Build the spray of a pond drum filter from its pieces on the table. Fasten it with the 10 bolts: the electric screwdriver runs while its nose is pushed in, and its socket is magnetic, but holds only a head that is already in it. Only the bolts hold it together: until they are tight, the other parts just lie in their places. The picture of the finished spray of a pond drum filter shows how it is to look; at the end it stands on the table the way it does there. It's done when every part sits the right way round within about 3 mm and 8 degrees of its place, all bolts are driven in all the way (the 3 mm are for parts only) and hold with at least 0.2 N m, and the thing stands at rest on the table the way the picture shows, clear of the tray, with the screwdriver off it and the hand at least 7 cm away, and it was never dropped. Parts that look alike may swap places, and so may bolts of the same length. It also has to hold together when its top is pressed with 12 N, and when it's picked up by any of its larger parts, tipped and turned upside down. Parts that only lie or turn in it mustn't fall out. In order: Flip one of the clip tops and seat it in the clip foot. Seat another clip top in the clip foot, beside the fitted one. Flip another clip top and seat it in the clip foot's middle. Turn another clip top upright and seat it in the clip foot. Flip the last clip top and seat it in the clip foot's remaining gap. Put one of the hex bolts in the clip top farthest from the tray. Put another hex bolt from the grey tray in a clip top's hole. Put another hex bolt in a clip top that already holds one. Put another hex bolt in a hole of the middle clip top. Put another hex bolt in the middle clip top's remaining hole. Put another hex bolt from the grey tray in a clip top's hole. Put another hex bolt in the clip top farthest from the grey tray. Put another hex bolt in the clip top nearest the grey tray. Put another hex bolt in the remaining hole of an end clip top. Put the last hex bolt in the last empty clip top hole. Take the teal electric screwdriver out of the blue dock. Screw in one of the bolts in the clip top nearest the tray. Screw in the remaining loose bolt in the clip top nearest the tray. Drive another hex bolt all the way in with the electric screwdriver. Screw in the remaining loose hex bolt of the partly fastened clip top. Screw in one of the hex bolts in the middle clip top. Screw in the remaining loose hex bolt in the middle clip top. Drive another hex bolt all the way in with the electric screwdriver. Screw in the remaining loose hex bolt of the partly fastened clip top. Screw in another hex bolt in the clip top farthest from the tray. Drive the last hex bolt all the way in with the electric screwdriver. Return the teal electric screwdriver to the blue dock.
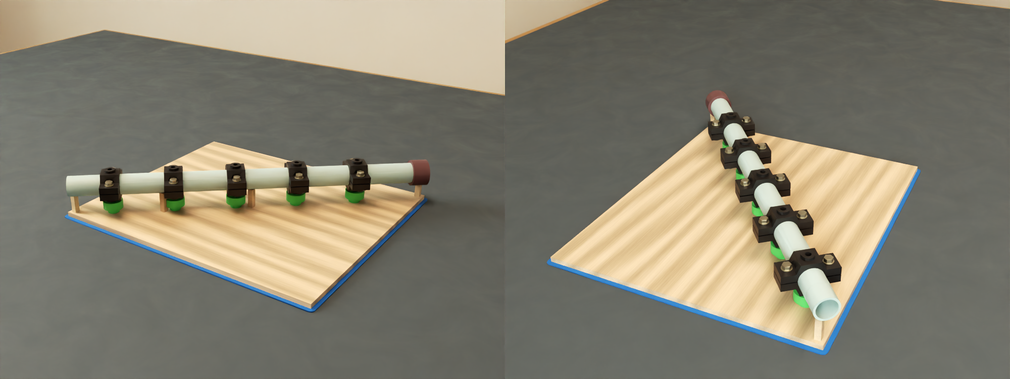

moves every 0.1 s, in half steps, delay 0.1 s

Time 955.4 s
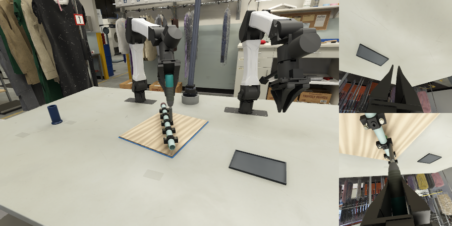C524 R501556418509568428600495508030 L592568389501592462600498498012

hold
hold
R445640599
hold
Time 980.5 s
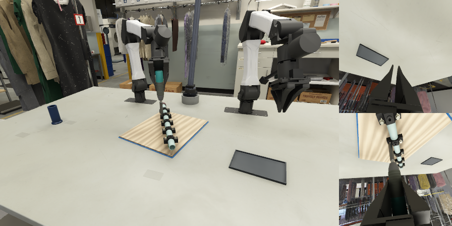C524 R491555433507568427600496506030 L592568389501592462600498498012

R456610585554494530500
R450614587555496532500
R451618594557494533500
R448620595
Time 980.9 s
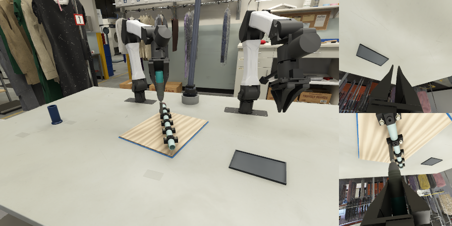C524 R491555433507569428600496506030 L592568389501592462600498498012

R448622597560494534500
hold
hold
R448622597
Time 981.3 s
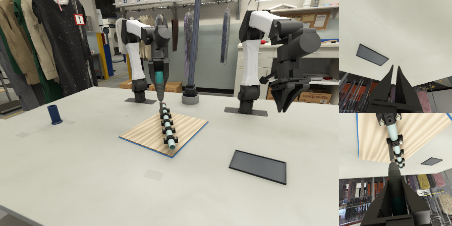C524 R491555433507569428600496506030 L592568389501592462600498498012

R448622597
hold
hold
R448622597
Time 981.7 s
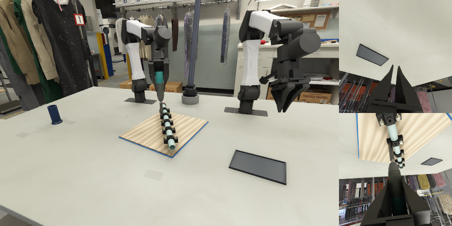C524 R491556433507569428600496506030 L592568389501592462600498498012

hold
R446622596
hold
hold
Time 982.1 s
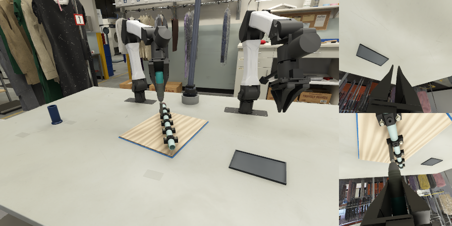C524 R491556433507569428600496506030 L592568389501592462600498498012

R449622599
hold
hold
R446622596
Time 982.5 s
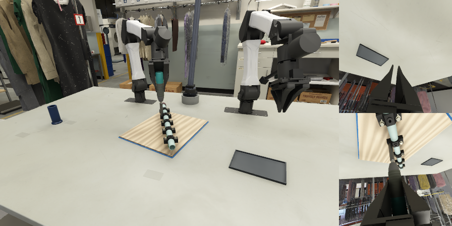C524 R491556433508569428600496506030 L592568389501592462600498498012

R447622598
hold
hold
hold
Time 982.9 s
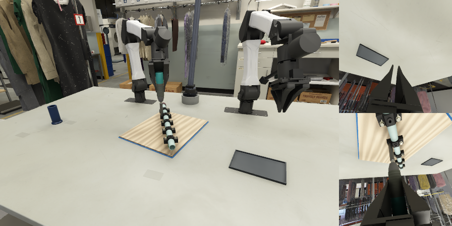C524 R491556433507569428600496506030 L592568389501592462600498498012

hold
R448618597
hold
hold
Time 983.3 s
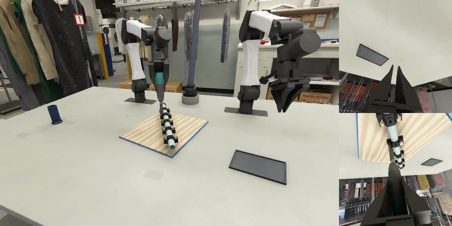C524 R491556433508569428600496507030 L592568389501592462600498498012

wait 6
R450612592556496531500
R461590571545498525500
R473566550533498518500
R480540532521500512500
R492514515510500507500
R496494502501502502500
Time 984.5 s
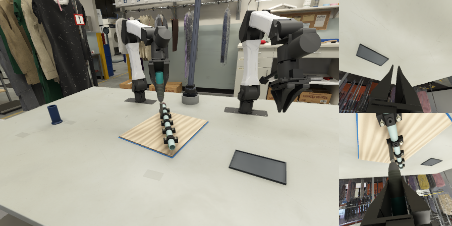C524 R491555433507567427600496506030 L591568389501592462600498498012

R501474488494502496500
R507454481485504492500
R511436477481502489500
R509428476
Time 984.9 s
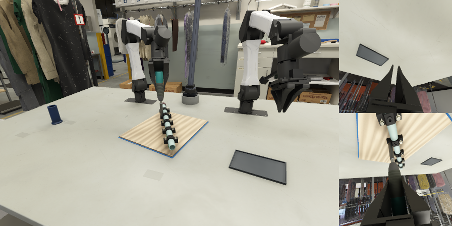C524 R491554432507567426600495506030 L592568389501592462600498498012

R511424481483502492500
R509440487489502494500
R503462492494502496500
R503474492
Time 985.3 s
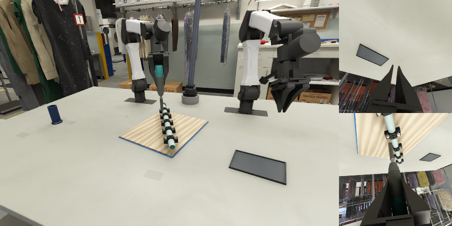C524 R491547432508565425600494505030 L592568389501592462600498498012

hold
hold
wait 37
R515470489484498494500
R526466494478492491500
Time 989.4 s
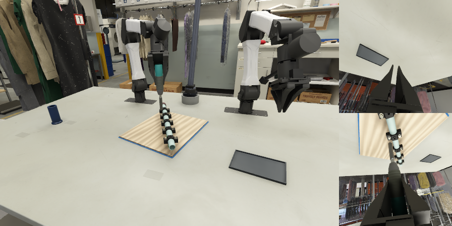C524 R491548433507567426600495505030 L592568389501592462600498498012

R533466500474490488500
R534470502476492487500
R530474499479496488500
R524476495
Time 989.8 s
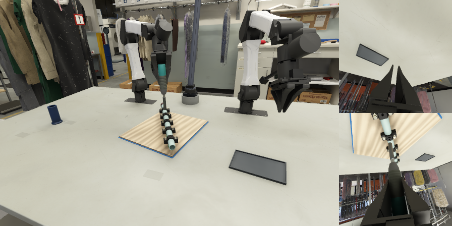C524 R495547435513562422599493511030 L592568389501592462600498498012

R518476492
R513474490488500493500
R509470487
hold
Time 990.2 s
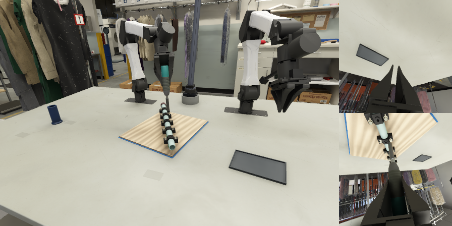C524 R497549436514560422599493513030 L592568389501592462600498498012

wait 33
R509472487
R512474488
R512476488
R514474487487502491500
R510474484
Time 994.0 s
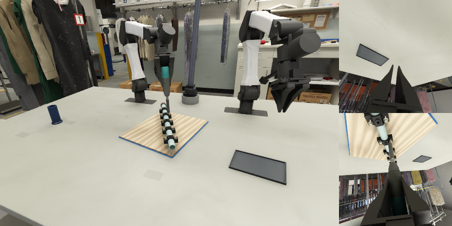C524 R498550437515561422599493513030 L592568389501592462600498498012

R508472483
R506474484
R508474485
R508474485
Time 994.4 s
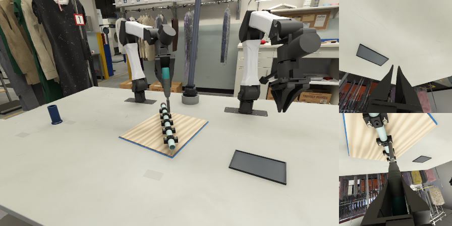C524 R498551436515560422599493513030 L592568389501592462600498498012

R507476486
hold
hold
hold
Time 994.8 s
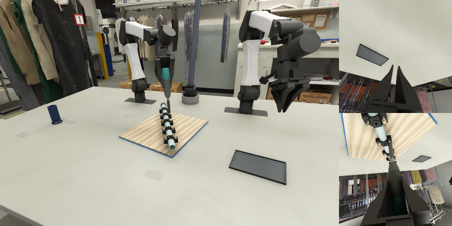C524 R498551436515560421599492513030 L592568389501592462600498498012

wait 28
R507468488
R508458489
R505452482490502493500
R503452470496502495500
R508456465498500496500
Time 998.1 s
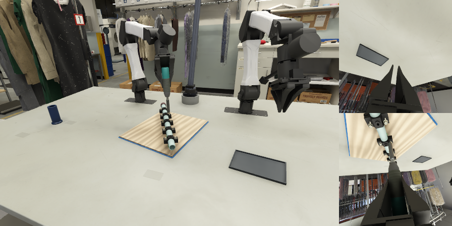C524 R497551436514561422599493513030 L592568389501592462600498498012

R506462466499500498500
R508468474496502497500
R513472481
R516474486490502493500
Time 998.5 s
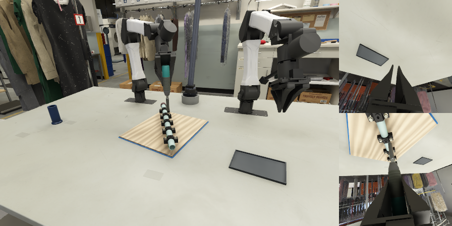C524 R498549433513566426599495513030 L592568389501592462600498498012

R513476485
hold
hold
hold
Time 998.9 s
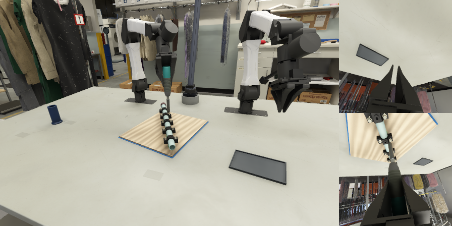C524 R499550433513567427599495513030 L592568389501592462600498498012

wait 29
R509472487
R509474487
R509474487
R510476489
R510478489
hold
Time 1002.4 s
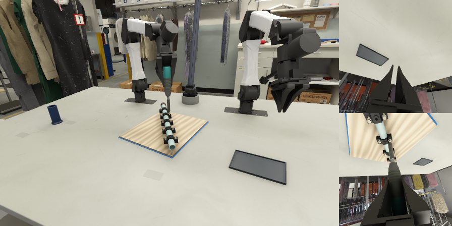C524 R499550434513567427599495513030 L592568389501592462600498498012

R507478486
R508476485
R509478487
R507476486
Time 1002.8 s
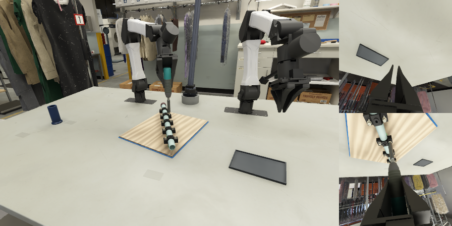C524 R499551434513567427599495513030 L592568389501592462600498498012

R507478486
hold
hold
hold
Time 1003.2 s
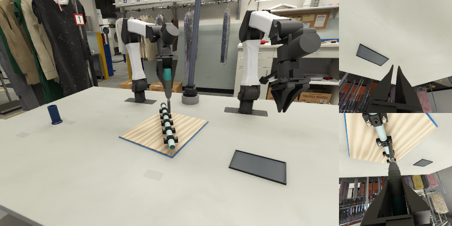C524 R500552434513567427599495513030 L592568389501592462600498498012

hold
hold
hold
hold
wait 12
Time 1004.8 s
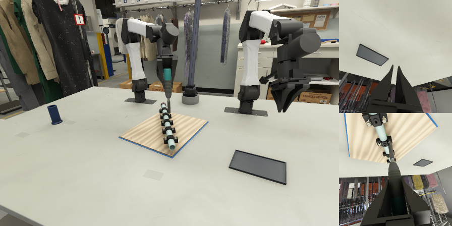C524 R500552434513567427599495513030 L592568389501592462600498498012

hold
hold
hold
hold
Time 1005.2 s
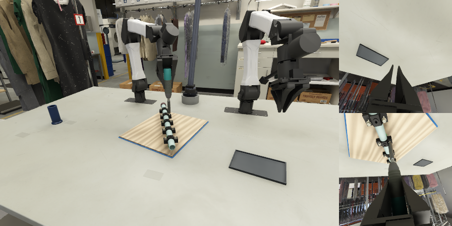C524 R500552434513567427599495513030 L592568389501592462600498498012

hold
hold
hold
hold
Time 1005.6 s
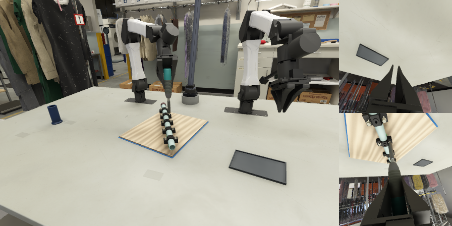C524 R500552434513567427599495513030 L592568389501592462600498498012

hold
hold
hold
hold
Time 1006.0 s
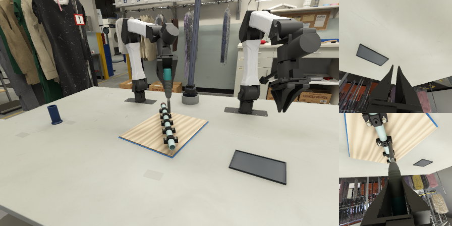C524 R500552434513567427599495513030 L592568389501592462600498498012

R505476487490502493500
R503482488493502494500
R501490493498500496500
R497502499503500501500
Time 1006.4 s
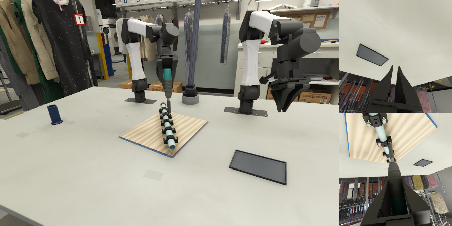C524 R499552434513567427599495513030 L592568389501592462600498498012

R492518511510500507500
R485538525516498510500
R474558534523498516500
R470574545530498521500
R467582551533496524500
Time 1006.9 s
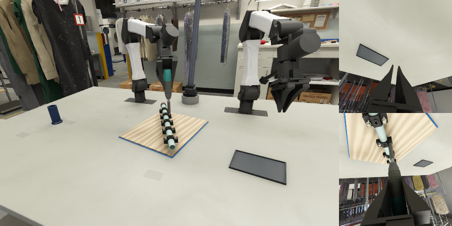C524 R499553434513568428599495513030 L592568389501592462600498498012

R465584552
R466582554533496524500
R459586554536498525500
R459590559540496528500
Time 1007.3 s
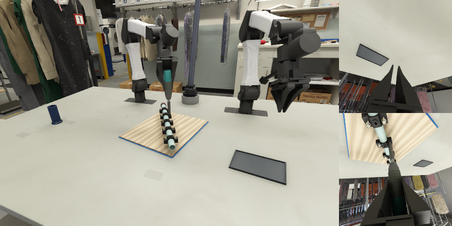C524 R500554434513568428599495513030 L592568389501592462600498498012

R458594562540496530500
R456598567543496531500
R451602569546496532500
R448606573547498533500
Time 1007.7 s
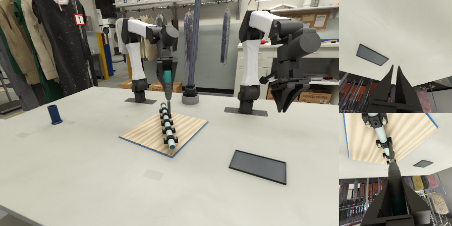C524 R500555434513569428599495514030 L592568389501592462600498498012

R448610577549496534500
R443612580552496535500
R443618586555496536500
R441622590555496538500
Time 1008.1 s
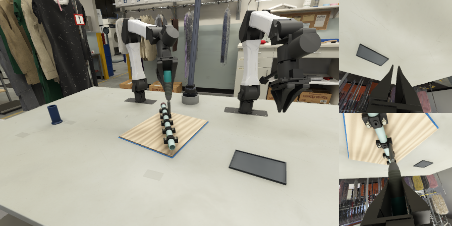C524 R499555434513569429599495514030 L592568389501592462600498498012

R439622591556496540500
R435624592558496539500
hold
R438624593
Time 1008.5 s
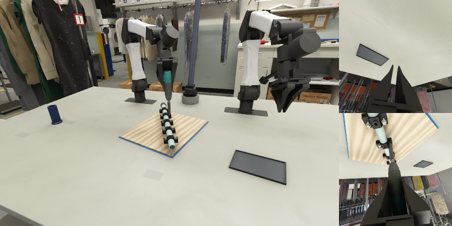C524 R499555434513569429599495514030 L592568389501592462600498498012

hold
R438624593
hold
R435624592
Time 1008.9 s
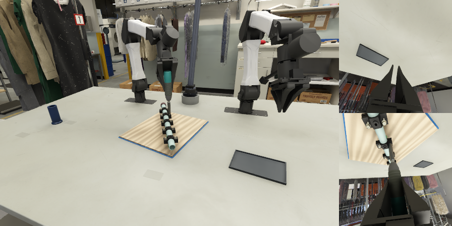C524 R500556434513569429599495514030 L592568389501592462600498498012

hold
R436624594
hold
R436624594
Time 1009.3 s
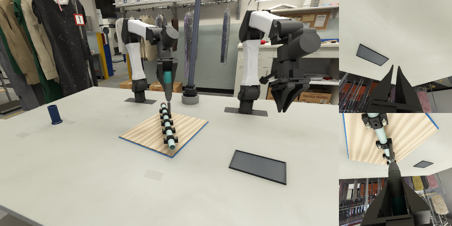C524 R500556434514569429599495514030 L592568389501592462600498498012

hold
R436624594
hold
R435624592
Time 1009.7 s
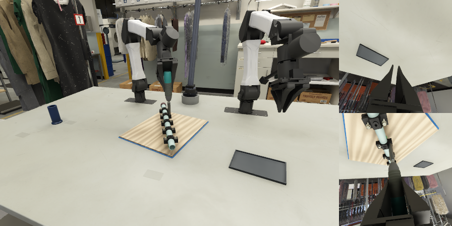C524 R500556434514569429599495514030 L592568389501592462600498498012

hold
hold
hold
hold
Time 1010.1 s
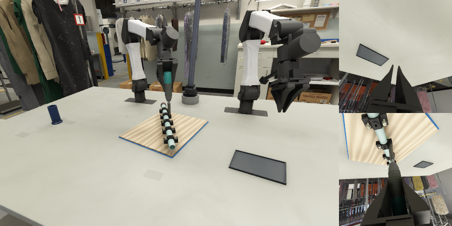C524 R500556434514569429599495514030 L592568389501592462600498498012

hold
R436622594
hold
hold
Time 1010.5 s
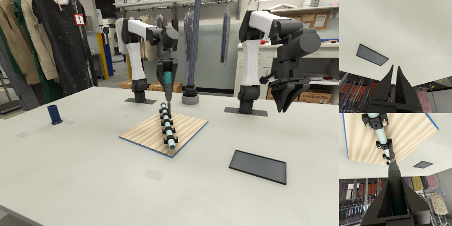C524 R500556434514569429599495515030 L592568389501592462600498498012

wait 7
R441612587553498537500
R453590569542500529500
R464564546530500521500
R479538530518500514500
R489514514508502507500
R495492498500504500500
R501472488493504494500
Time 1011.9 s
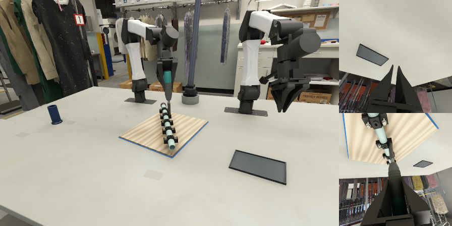C524 R500554434514567427599495514030 L592568389501592462600498498012

R511452481487502491500
R514436478483502488500
R514428478
R513430481486502489500
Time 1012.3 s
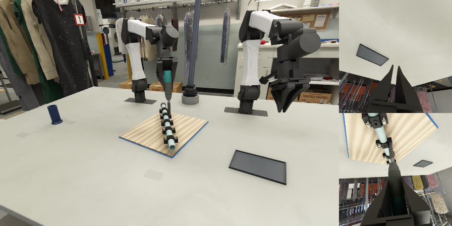C524 R499553433513566426599495513030 L592568389501592462600498498012

R507450490490502493500
R502468495495502498500
hold
R505472487
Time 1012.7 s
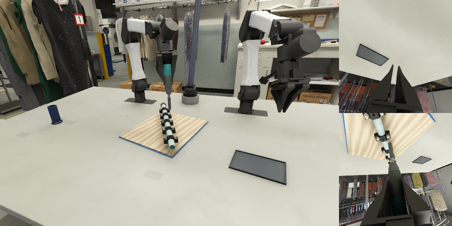C524 R500548433513566426599495513030 L592568389501592462600498498012

hold
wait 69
R502470495492498493500
R493472510496492497500
R486474526502484499500
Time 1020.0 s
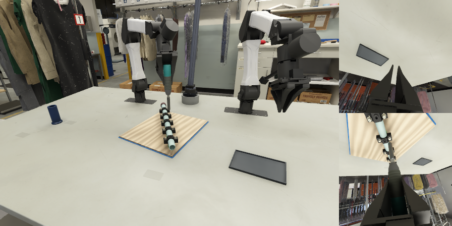C524 R499548434513568428599495514030 L592568389501592462600498498012

R479474536504480498500
R478476533504482498500
R482482522501486497500
R487486506496490497500
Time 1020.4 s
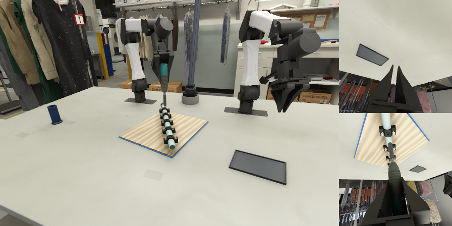C524 R495548442520574436597496526030 L592568389501592462600498498012

R494486492
R499484485490498493500
R501482484
hold
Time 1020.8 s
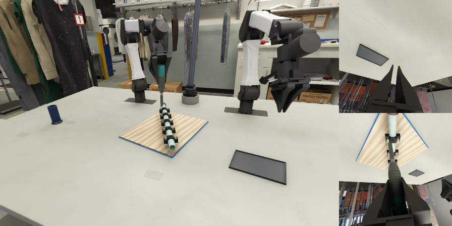C524 R492550444522577440595497530030 L592568389501592462600498498012

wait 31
R507476486
R505478487
R502480486
R502482486
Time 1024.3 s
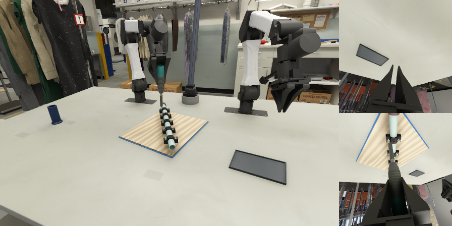C524 R491550444522577440595496530030 L592568389501592462600498498012

R504482485
R507482486
R509482487
hold
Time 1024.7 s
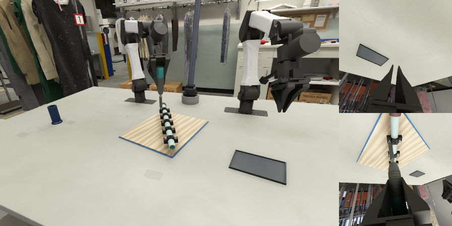C524 R491552444522577440595496530030 L592568389501592462600498498012

R507480486
R507482488
hold
R507480486
